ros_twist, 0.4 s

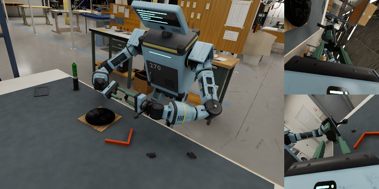R 479 -32 951, 0 100 0, 87 0 -49, 44. L 484 12 956, -2 -100 -1, 13 -1 99, 48. Base. Camera 1191 592 1466, -73 -50 -47, -60 79 10

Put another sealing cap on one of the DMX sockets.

right_twist: {linear: {x: 0.008, y: 0.055, z: 0.001}, angular: {x: -0.02, y: -0.02, z: 0.00}}
right_gripper: {position: 0.044}
left_twist: {linear: {x: 0.000, y: 0.000, z: 0.000}, angular: {x: 0.00, y: 0.00, z: 0.00}}
left_gripper: {position: 0.038}
cmd_vel: {linear: {x: 0.000, y: 0.000}, angular: {z: 0.000}}
